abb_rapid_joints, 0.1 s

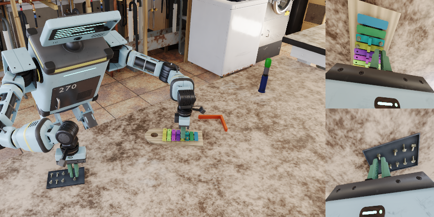R joints 96 39 -61 94 -110 102 77, 554 -236 28, 0 0 -100, -49 -87 0, 10. L joints 108 34 -70 68 75 -96 80, 638 284 47, 0 0 -100, 75 -66 0, 7. Torso joints 322. Base. Camera 1482 -535 915, -66 54 -53, 62 78 3
T_ROB_R: MoveAbsJ [95.7,38.7,-60.9,93.8,-110.2,101.8,77.0], vmax, fine, tool0;
T_ROB_R: g_MoveTo 9.6;
T_ROB_L: MoveAbsJ [108.2,34.5,-70.5,68.4,74.8,-96.0,79.6], vmax, fine, tool0;
T_ROB_L: g_MoveTo 7.1;
Set_torso [321.9];
Set_base [0.0,0.0,0.0];

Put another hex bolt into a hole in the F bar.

T_ROB_R: MoveAbsJ [95.2,38.7,-61.1,93.6,-110.6,101.2,76.9], vmax, fine, tool0;
T_ROB_R: g_MoveTo 9.8;
T_ROB_L: MoveAbsJ [108.0,34.6,-70.4,68.3,74.7,-95.8,79.4], vmax, fine, tool0;
T_ROB_L: g_MoveTo 0.1;
Set_base [0.0,0.1,0.0];
